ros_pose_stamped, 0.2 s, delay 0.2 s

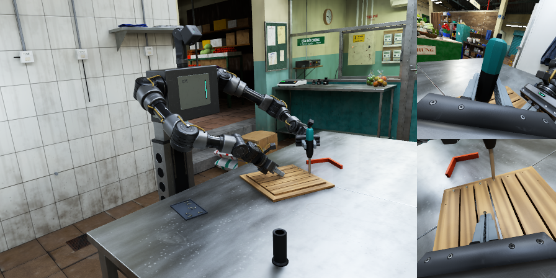R 591 89 40, 33 70 -64, 90 -43 0, 2. L 685 183 166, 58 -82 0, -82 -58 -1, 32. Base. Camera 1369 -1083 588, -71 66 -25, 69 72 -7
right_pose: {position: {x: 0.5910, y: 0.0894, z: 0.0397}, orientation: {x: -0.763, y: -0.485, z: -0.361, w: 0.228}}
right_gripper: {position: 0.0019}
left_pose: {position: {x: 0.6850, y: 0.1830, z: 0.1657}, orientation: {x: 0.626, y: -0.328, z: 0.629, w: 0.323}}
left_gripper: {position: 0.0319}
base: {forward: 0.0000, left: 0.0000, turn_left: 0.000}

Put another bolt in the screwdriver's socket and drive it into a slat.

right_pose: {position: {x: 0.5917, y: 0.0888, z: 0.0369}, orientation: {x: -0.765, y: -0.486, z: -0.358, w: 0.227}}
right_gripper: {position: 0.0034}
left_pose: {position: {x: 0.6852, y: 0.1831, z: 0.1576}, orientation: {x: 0.630, y: -0.328, z: 0.626, w: 0.322}}
left_gripper: {position: 0.0004}
